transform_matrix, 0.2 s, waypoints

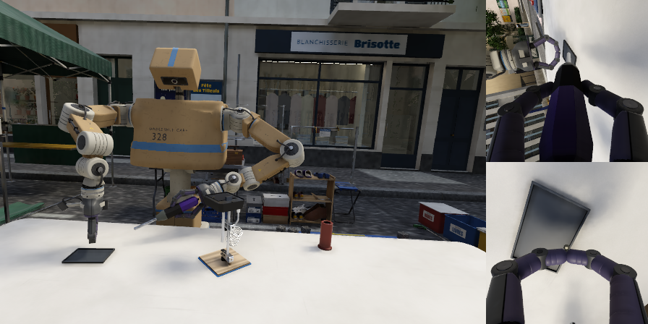R 447 -144 36, -1 -4 -100, -88 -47 3, 0, tips 0 -8 129, 0 6 130. L 320 78 107, 47 -81 -35, -15 32 -94, 27, tips 0 23 145, 0 -20 146. Base. Camera 1155 336 409, -99 -3 -14, -4 100 4
right matrix: 0.474 -0.881 -0.014 0.447 -0.880 -0.473 -0.040 -0.144 0.029 0.031 -0.999 0.036; gripper: 0.000; thumb: 0.000 -0.008 0.129; index: 0.000 0.006 0.130
left matrix: -0.871 -0.155 0.467 0.320 -0.491 0.315 -0.812 0.078 -0.021 -0.936 -0.351 0.107; gripper: 0.027; thumb: 0.000 0.023 0.145; index: 0.000 -0.020 0.146
base: 0.000 0.000 0.000

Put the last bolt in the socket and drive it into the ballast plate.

right matrix: 0.279 -0.960 -0.012 0.445 -0.960 -0.279 -0.037 -0.141 0.032 0.022 -0.999 0.036; thumb: 0.000 -0.002 0.125; index: 0.000 -0.003 0.125
left matrix: -0.871 -0.154 0.467 0.320 -0.491 0.315 -0.812 0.078 -0.022 -0.936 -0.350 0.108; gripper: 0.012; thumb: 0.000 -0.003 0.134; index: 0.000 0.015 0.127
